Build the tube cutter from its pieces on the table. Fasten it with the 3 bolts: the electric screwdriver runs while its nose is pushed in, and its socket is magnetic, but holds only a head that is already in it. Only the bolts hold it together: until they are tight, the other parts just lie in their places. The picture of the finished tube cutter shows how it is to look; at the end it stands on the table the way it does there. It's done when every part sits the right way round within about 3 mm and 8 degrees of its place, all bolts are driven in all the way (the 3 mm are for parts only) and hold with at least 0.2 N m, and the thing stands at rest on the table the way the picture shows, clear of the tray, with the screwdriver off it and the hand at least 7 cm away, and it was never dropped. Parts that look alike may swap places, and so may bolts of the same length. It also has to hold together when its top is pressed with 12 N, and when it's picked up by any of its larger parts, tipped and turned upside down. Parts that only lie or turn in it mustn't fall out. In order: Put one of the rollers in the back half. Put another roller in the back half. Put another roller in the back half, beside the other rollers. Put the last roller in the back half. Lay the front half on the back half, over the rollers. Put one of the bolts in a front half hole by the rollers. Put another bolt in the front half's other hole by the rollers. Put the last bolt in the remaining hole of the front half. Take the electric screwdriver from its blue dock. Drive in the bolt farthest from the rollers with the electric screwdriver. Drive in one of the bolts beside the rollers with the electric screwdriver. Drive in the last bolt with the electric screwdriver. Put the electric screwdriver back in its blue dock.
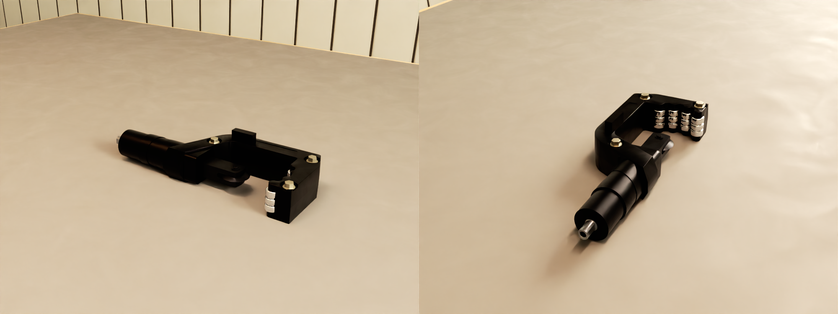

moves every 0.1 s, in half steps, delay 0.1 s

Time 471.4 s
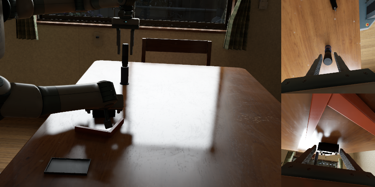C518 R470617547491553584401501490101e409568437 L485585657501600500400501508050e420527711

L497512499
hold
hold
R498498501500500500460 L497498499500500500460
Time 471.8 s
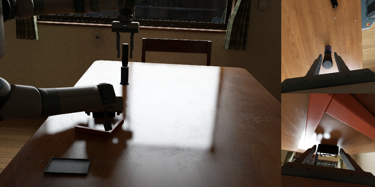C518 R470618547492553584401501490101e409568437 L485588657501600500400501508050e420528712

R500498500500500500460 L499496498500500500460
R497498499500500500460 L499496498500500500460
R497498499500500500460 L497498499500500500490
R497498499500500500460 L497496499500500500490
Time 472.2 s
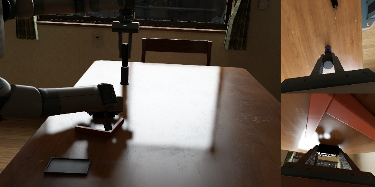C518 R470618547492553584401500490088e409568437 L485588657501600500400501508032e420528712

L497496499500500500490
hold
hold
hold
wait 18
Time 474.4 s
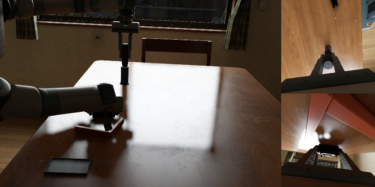C518 R470618547492553584401500490088e409568437 L485588657501600500400501508032e420528712

hold
hold
hold
hold
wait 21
